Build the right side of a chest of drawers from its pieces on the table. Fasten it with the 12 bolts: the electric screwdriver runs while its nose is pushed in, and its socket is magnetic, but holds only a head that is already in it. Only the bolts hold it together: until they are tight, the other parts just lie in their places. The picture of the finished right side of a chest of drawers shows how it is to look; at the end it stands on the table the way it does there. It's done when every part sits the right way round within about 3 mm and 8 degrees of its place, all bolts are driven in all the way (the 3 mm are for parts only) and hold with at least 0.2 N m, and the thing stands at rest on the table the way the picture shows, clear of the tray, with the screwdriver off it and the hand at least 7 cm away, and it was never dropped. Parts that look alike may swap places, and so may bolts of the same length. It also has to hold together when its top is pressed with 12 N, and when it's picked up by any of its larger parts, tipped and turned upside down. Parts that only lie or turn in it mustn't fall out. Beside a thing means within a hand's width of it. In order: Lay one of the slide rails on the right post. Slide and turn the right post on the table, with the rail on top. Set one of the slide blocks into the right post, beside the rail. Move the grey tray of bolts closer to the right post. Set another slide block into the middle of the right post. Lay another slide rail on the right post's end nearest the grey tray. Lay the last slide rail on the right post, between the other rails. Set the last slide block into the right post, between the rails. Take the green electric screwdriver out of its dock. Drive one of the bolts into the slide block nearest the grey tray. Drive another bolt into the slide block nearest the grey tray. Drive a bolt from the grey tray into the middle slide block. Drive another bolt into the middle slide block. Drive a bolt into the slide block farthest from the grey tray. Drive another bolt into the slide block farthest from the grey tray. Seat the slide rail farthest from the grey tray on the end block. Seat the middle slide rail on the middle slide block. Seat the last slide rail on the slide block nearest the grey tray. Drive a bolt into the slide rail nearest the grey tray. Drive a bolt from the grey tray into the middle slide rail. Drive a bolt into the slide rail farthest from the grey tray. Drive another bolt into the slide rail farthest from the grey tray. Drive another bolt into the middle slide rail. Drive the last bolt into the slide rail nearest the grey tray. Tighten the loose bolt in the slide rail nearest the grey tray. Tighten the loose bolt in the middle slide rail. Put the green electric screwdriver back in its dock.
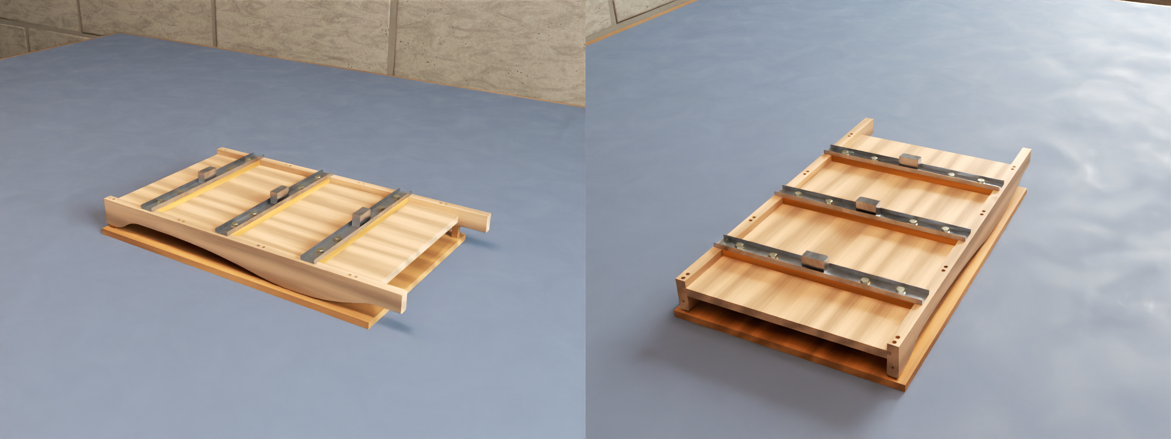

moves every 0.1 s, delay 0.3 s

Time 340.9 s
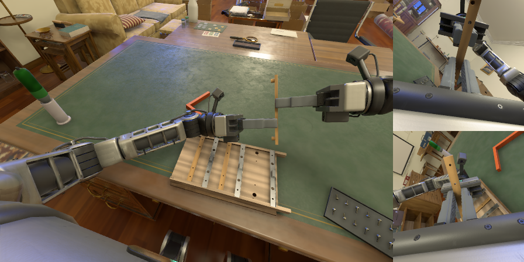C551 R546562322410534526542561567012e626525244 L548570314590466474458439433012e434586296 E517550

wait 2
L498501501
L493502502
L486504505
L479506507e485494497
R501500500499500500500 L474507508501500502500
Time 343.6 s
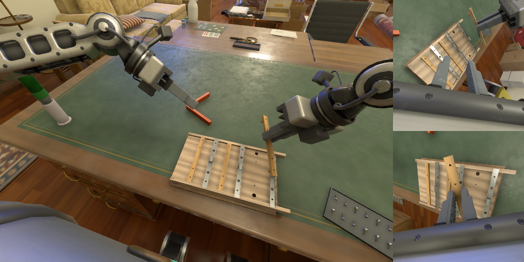C550 R545583312464590523593536505012e601486257 L499567326574565481523450417030e396536300 E517550

R497512491489509488500e476501518 L475492506505499519500
R497514492490509489500e480507518 L475492506504499519500
R498518493492507491500e485512518 L475491506504500518500
R499520494494505494500e492515517 L475491506505500518500
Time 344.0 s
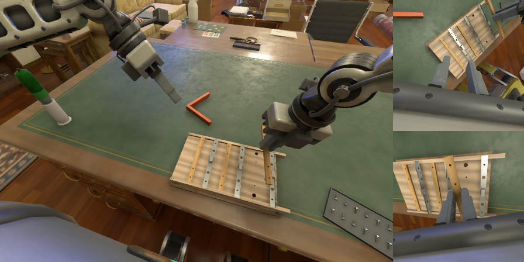C550 R545588308484598513598518487012e589483264 L488563327553584487536464414030e397530301 E517550

R499519496496503496500e498516514 L475491506505500519500
R500517498e502515511 L477491505504500518500
R500513500e504512507 L479492505504499515500
R500508501 L483493504503499512500
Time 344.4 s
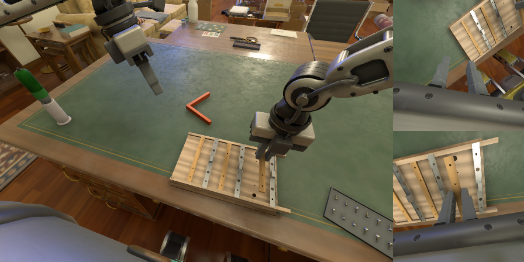C551 R544595305498600502597502475012e582487272 L477559330528596493544481412030e399525303 E517550

R499503500500501500500 L488495502502500509500
L494497501
hold
R500500500 L499500501500500501500
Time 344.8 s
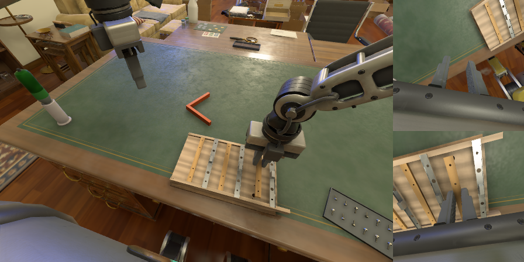C551 R544601305500600500597500474012e583493276 L467556332505600499548497412030e401521304 E517550

hold
hold
hold
hold
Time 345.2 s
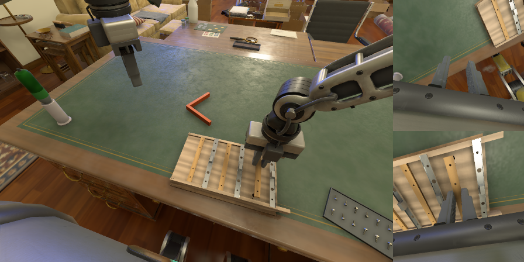C551 R544601305500600500596500473012e583493276 L466555332501600500548499412030e402520305 E517550

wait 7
R500503501e504505501
R500506501
R501509501e507511503
R502510502
R501509502501500501500e507511503
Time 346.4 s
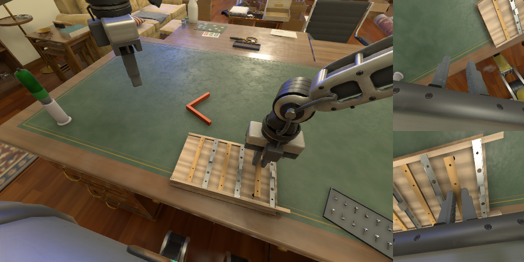C550 R544602305500600500596500473012e583494276 L466555332500600500548500412030e402520305 E517550

R500507502
R500505500e506509501
R500503500
R500502500e506507500
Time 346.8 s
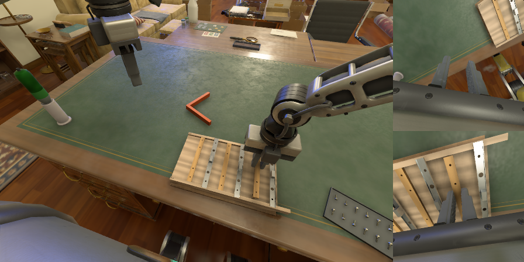C551 R544606306500600501596501473012e586498278 L466555332500600500548500412030e402520305 E517550

R500501501e507508501
R500500501500499500500
R499500500e505506500
R500501499500500500500
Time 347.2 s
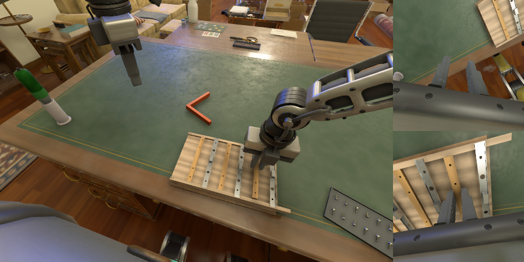C551 R544607306499600501596501474012e588501278 L466555332500600500548500412030e402520305 E517550

R501501498500502500500e507507499
R501501499500501500500
Re506507499
R501500502500499500500e506508499
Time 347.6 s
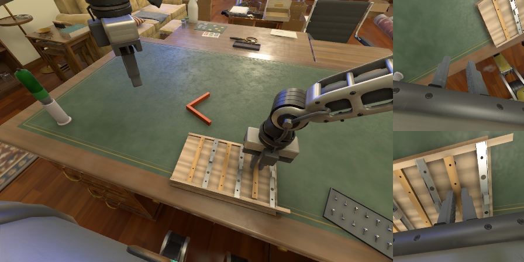C551 R544607306499600501597501474012e590504278 L466555332500600500548500412030e402520305 E517550

Re506508499
R499500501
R498501501501501500500e503507500
hold
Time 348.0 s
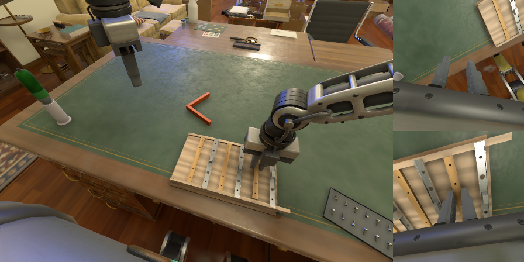C551 R544608306499600500596501474012e593507277 L466555332500600500548500412030e402520305 E517550

R499500500500500500500e506508499
R499500500500499500500 L500500500
R500501500e507508498
R501502501500500501500
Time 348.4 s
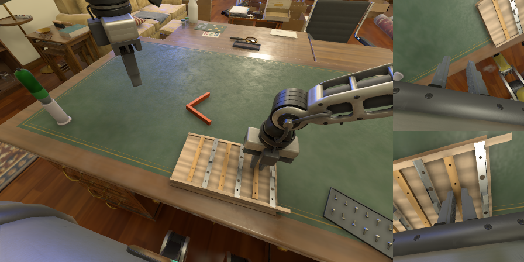C551 R544608306500600500596501473012e595509277 L466555332500600500548500412030e402520305 E517550

R501502502500501501500
R499502503
R498502503500500500500
R497503502
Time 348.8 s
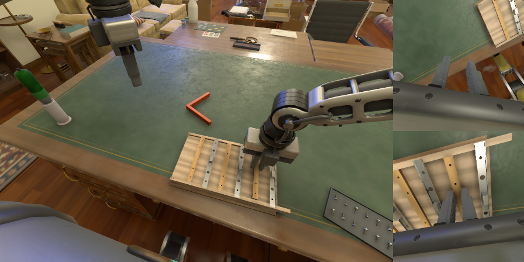C550 R544608306499600501597501474012e597513277 L466555332500600500548500412030e402520305 E517550

R497503501
R499504500
R500504499
R500505500
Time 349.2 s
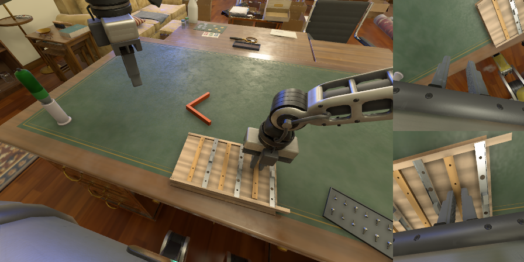C550 R544608306500600501596500473012e597513277 L466555332500600500548500412030e402520305 E517550

R500506501
hold
hold
hold
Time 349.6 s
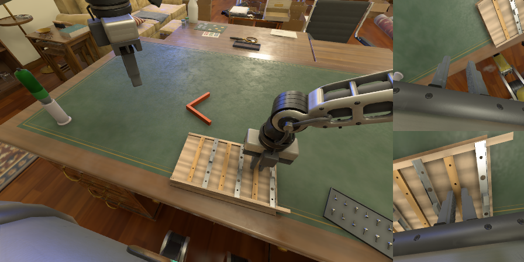C551 R544609306499600501596501474012e597513277 L466555332500600500548500412030e402520305 E517550

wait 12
R500502501501500500514
R500502501501500500513
hold
R499501500
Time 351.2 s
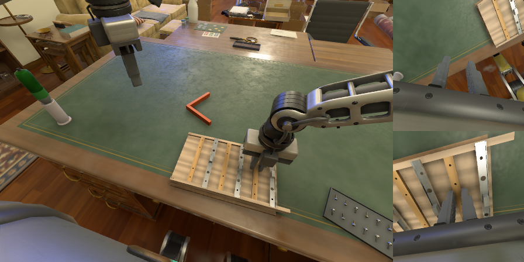C550 R544609306499600500596501473012e597514277 L466555332500600500548500412030e402520305 E517550

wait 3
R499499500
R499496500
R500489500
R501482501
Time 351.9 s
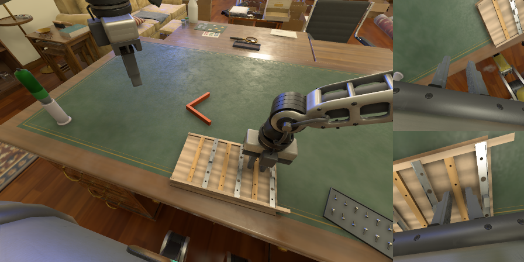C550 R544609306500600501596501473025e597514277 L466555332500600500548500412030e402520305 E517550

R500478501
R499478501
R499482500
R500488500
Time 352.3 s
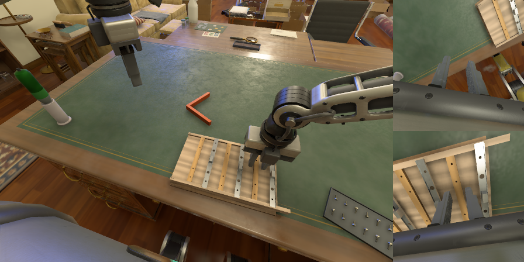C551 R544605306499600501596501473025e598511276 L466555332500600500548500412030e402520305 E517550

hold
R500499500
hold
hold
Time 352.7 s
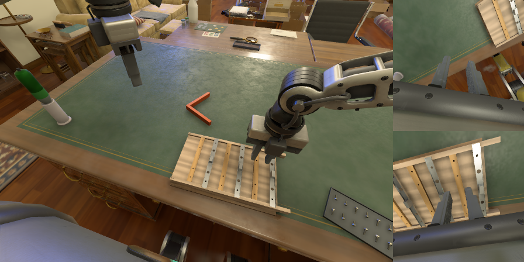C551 R544597306499600501596501473025e599507274 L466555332500600500548500412030e402520305 E517550

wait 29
L499500500500500500514
L495500501
L488500503500500500514
L476500507
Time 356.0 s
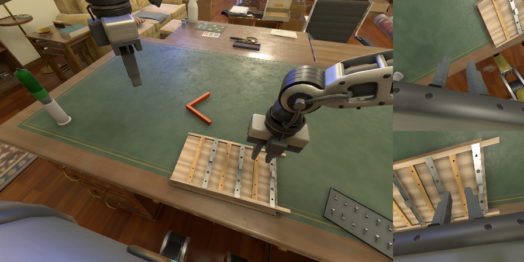C551 R544597306499600501596501473025e599507274 L466555332500600500548500412035e402520305 E517550

L464501511
L453501513500501500500
L447501513500502500500
L446500514500502500500
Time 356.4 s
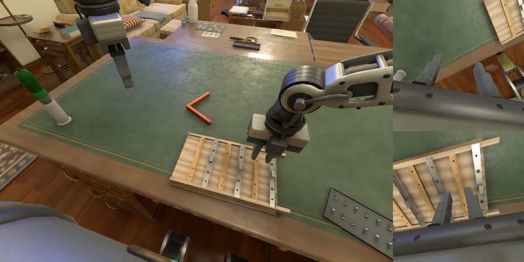C551 R544597306499600501596501473025e599507274 L458555335500600500548500412058e399521302 E517550

L448500515500503500500
L449501515500505500500
L449501515500506501500
L448501514500506501500
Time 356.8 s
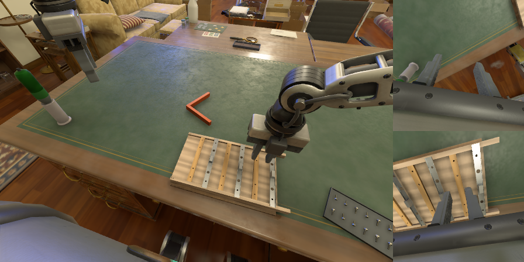C551 R544597306499600501596501473025e599507274 L435555340501600500545499411058e389525292 E517550

L447500514501506500500
L447500515501506500500
L447501517500506501500
L448500517500506501500e503495504
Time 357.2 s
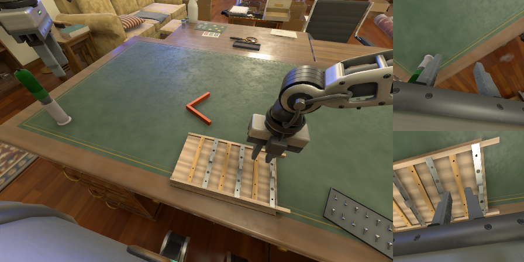C551 R544597306499600501596501473025e599507274 L413556346501600499537499407058e385526285 E517550

L451499515500506501500
L456499512501505501500
L462501510501504501500
L473500508501503501500
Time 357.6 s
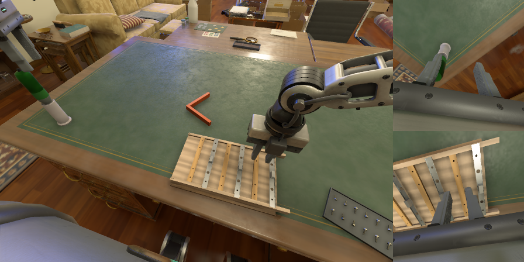C551 R544597306499600501596501473025e599508274 L389556353501600499529499404058e385527285 E517550

L483500506
L492500504500501501500
hold
hold
